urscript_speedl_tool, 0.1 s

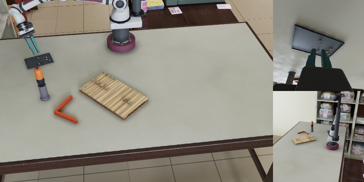R -577 1079 1515, 34 88 -33, 72 -2 70, 13. Camera 1130, 0 67 74, 100 1 0

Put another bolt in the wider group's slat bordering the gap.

speedl(in_tool([0.056, 0.011, 0.000, 0.08, -0.10, 0.05]), a=5)
rq_move(214)
